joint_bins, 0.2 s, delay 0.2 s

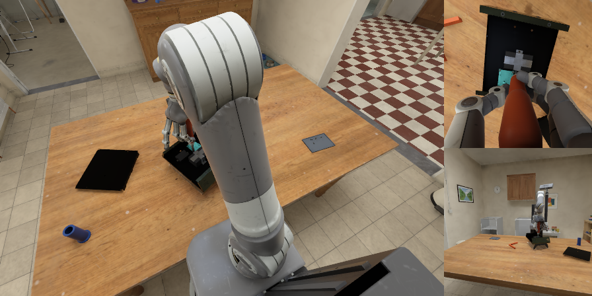R joints -23 18 -22 105 -14 75 -144, 535 35 209, -9 -1 -100, -51 86 4, 18, tips 0 -24 174, 30 6 177, 0 18 177, -30 94 176. Torso joints 673. Base. Camera 8 125 776, 56 -26 -79, -42 -91 0

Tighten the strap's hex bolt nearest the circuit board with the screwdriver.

128 128 128 128 128 127 128 5 128 128 128 128 128 128 128 128 128 128 128 128 128 128 128 128
